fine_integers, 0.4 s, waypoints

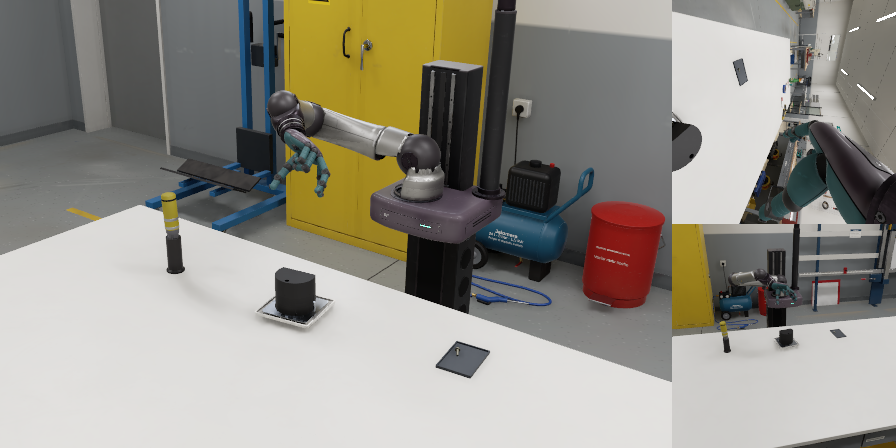R 512 -46 313, 76 16 -63, -15 99 8, 96, tips 15 -12 123, 24 106 124, 6 107 125, -10 40 66, -21 39 60. Base. Camera 1727 956 880, -74 -55 -38, -60 80 1
51196,-4555,31258,-1271,22560,1674,9600,1516,-1185,12275,2394,10585,12427,631,10676,12543,-955,3991,6578,-2100,3856,5955,0,0,0

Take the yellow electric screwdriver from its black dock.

58287,-7318,21461,2033,22254,422,9588,1516,-1149,12307,2387,10631,12414,627,10695,12540,-962,4068,6512,-2081,3859,5961,-1,7,0
